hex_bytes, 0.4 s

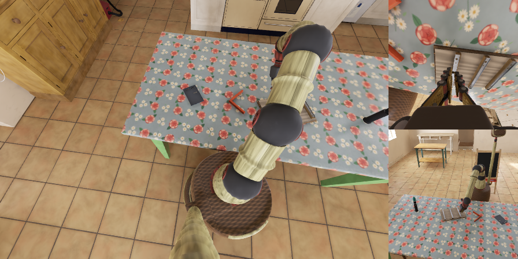R 496 760 572, 18 89 -41, 92 0 39, 5. Base. Camera 1623, 0 92 40, 100 0 0

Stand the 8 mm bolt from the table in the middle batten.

772BF48AA864C0B998F57800800800
